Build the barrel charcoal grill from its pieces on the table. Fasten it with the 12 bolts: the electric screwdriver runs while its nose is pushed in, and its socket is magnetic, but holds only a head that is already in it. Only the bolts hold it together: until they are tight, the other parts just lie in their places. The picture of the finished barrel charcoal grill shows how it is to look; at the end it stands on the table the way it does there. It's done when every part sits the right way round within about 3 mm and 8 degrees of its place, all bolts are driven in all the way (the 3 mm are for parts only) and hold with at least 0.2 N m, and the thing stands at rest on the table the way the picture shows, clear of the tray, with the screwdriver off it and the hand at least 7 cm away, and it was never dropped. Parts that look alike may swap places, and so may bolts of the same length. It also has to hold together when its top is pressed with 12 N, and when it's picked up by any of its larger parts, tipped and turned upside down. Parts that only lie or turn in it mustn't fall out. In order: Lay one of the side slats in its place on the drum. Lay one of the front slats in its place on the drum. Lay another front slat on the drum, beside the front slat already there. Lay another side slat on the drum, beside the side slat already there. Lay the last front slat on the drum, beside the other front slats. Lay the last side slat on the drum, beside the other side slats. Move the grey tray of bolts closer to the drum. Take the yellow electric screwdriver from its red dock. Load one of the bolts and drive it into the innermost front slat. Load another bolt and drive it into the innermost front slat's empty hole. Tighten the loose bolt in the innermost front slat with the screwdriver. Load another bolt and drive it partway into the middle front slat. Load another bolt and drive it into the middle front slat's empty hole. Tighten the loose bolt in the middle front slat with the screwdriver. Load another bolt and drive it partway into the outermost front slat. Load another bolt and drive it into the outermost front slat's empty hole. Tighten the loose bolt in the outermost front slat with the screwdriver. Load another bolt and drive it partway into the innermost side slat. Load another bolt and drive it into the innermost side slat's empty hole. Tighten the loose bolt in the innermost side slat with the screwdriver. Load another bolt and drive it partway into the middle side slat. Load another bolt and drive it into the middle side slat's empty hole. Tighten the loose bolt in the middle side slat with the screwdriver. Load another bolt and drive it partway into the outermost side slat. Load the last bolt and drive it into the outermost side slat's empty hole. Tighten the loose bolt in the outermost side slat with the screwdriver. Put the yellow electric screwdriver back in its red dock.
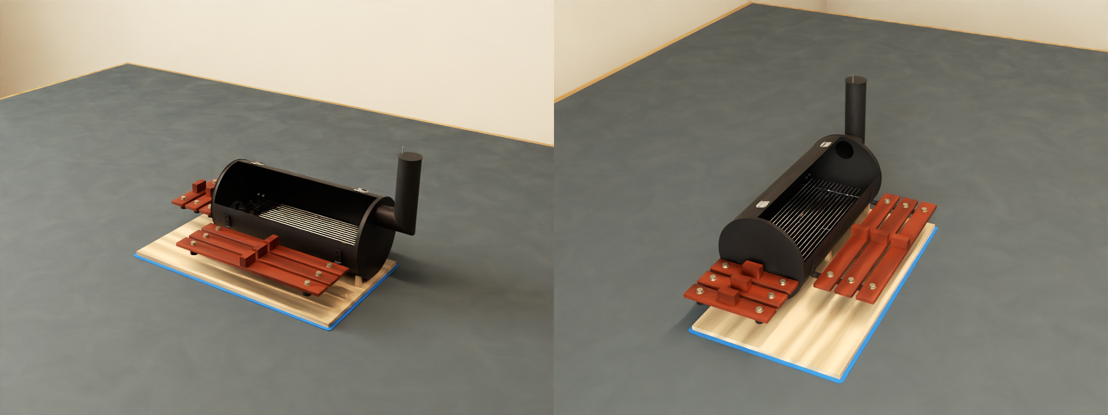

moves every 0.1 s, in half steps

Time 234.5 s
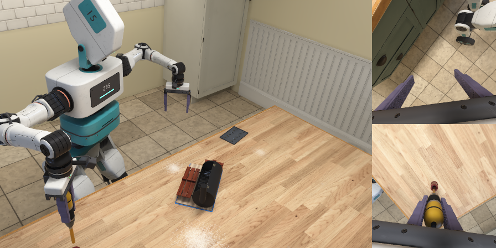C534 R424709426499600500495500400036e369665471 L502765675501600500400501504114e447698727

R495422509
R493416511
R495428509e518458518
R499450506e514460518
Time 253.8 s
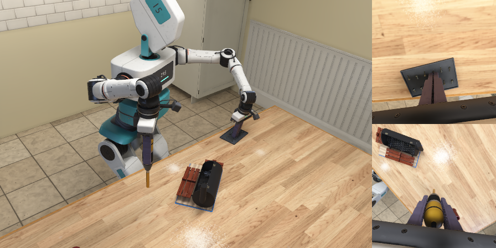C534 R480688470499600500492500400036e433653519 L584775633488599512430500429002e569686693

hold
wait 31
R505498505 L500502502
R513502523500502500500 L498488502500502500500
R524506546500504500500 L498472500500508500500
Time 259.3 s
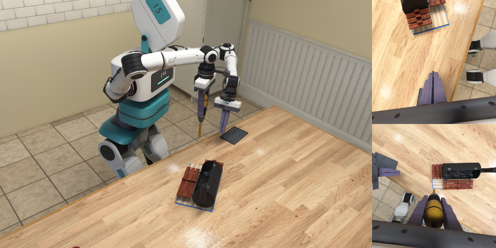C534 R531701571499600499458499409036e461636539 L561754610488595471407500537002e568682703

R545512589500508500500e559486557 L471484473469512514500
R547514589502508500500 L471484473467512514500
R539516576500508498500 L473484473468510516500
R529520557500506498500 L473486475468506516500
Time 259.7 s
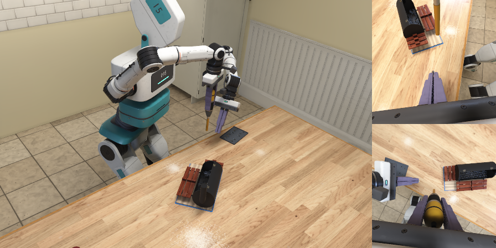C534 R540705589499600499452499412036e474634552 L555750604475583451410500545002e567689711

R516524532 L473488475468504516500
R508524513502502500500 L475490475468504518500e491534525
R502514502 L475492475468504518500
R500502500 L477494479470500516500
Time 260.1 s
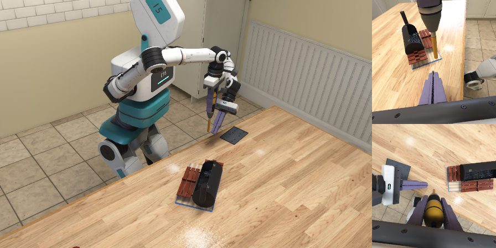C534 R541709592500600500451500413036e478636554 L549748599464565433412499547002e565697717

L482494484475500513500
L489494489483500508500
L493498495493500505500
hold
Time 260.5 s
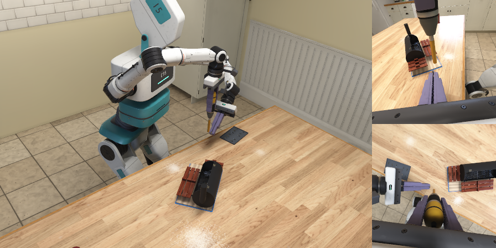C534 R541709592500600500451500413036e478636554 L547748597461556427412499547002e563703720

hold
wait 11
R502498502
R509498507
R516500514
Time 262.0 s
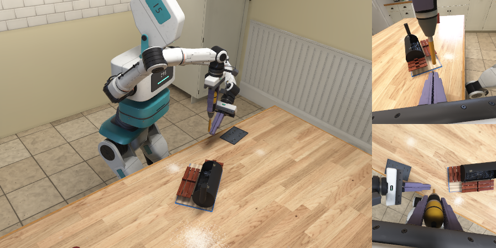C534 R542709592500600500451500413036e479636554 L547748597461556427412499547002e563703720

R518500516
R516500514
R511502511
R507506509 L500498500
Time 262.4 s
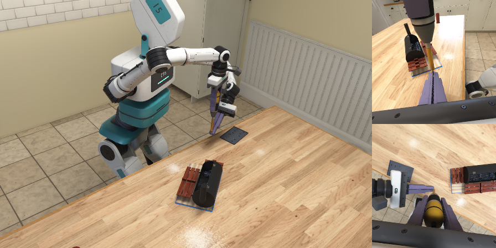C534 R546710595499600500451499413036e482637558 L547748597461556427412499547002e563703720

R505506505
R500504502
R498504500 L500502500
hold
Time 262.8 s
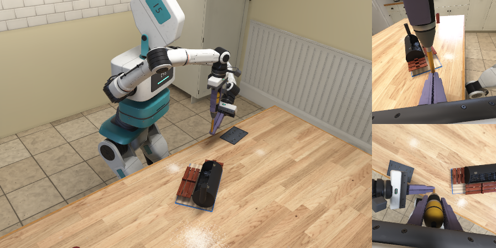C534 R546712596500600500451499413036e483637558 L547748597461556427412499547002e563703720

R500500500 L500500500
hold
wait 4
R500500502
hold
